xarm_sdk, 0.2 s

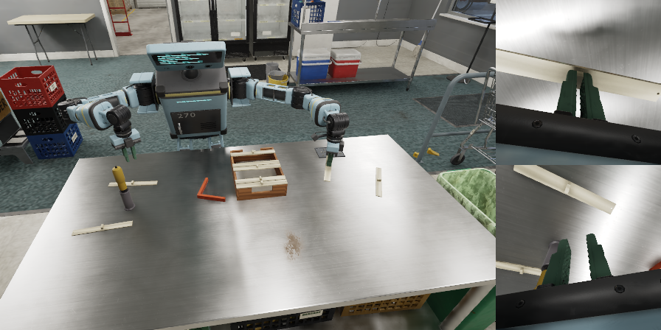R 421 -300 942, 0 -1 -100, -50 87 -1, 22. L 569 577 913, 0 0 -100, -90 43 0, 7. Base. Camera 1542 39 1681, -79 13 -60, 17 99 0
right.set_servo_cartesian([420.6, -300.3, 942.1, -179.4, 0.0, -149.9])
right.set_gripper_position(168)
left.set_servo_cartesian([569.3, 576.6, 913.3, -179.9, 0.2, -115.7])
left.set_gripper_position(52)
base.move(0.0, 0.0, 0.0)

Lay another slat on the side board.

right.set_servo_cartesian([420.8, -299.8, 941.9, -179.4, 0.1, -149.9])
left.set_servo_cartesian([569.3, 576.8, 913.1, -180.0, 0.2, -115.7])
left.set_gripper_position(0)
base.move(6.4, -28.1, 4.5)
